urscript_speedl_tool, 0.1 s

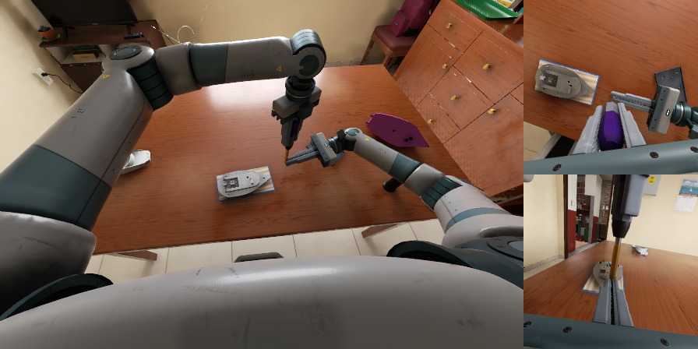R 101 602 407, -94 19 -27, -27 0 96, 2. L 90 469 405, 0 100 0, 80 0 60, 29. Base. Camera 677, 0 86 50, 100 0 0

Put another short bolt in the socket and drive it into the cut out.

speedl(in_tool([0.000, 0.000, 0.000, 0.00, 0.00, 0.00]), a=5) # right
rq_move(222) # right
speedl(in_tool([0.000, 0.000, 0.000, 0.00, 0.00, 0.00]), a=5) # left
rq_move(217) # left
set_base([0.000, 0.000, 0.00])
